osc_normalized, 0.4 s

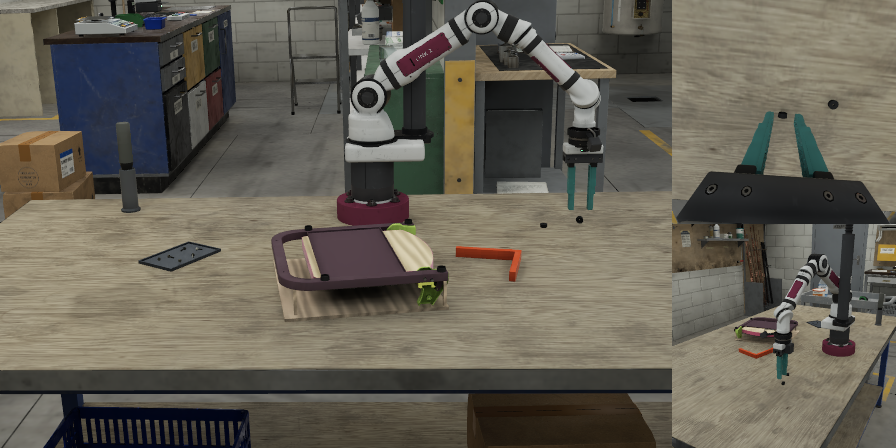R 77 466 46, 2 0 -100, 0 -100 0, 30. Camera 2108 45 635, -95 -6 -29, -5 100 -3

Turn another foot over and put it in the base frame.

[0.019, 0.004, -0.015, 0.002, 0.407, -0.001, 0.25]
